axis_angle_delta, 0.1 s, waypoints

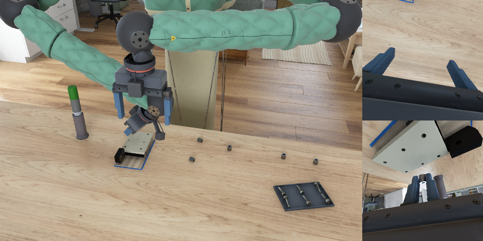R 578 -61 77, -22 -61 -76, 94 -34 0, 15. L 793 83 293, 0 0 -100, 0 100 0, 110. Base. Camera 1413 334 721, -81 -21 -55, -24 97 0

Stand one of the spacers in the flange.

right position: 0.1 0.1 -0.3; rotation: 1.00 0.04 -0.04 0.6; gripper: 0.9
left position: 0.0 0.1 0.0; rotation: 0.99 -0.03 -0.14 0.2
base: 0.0 0.0 0.0
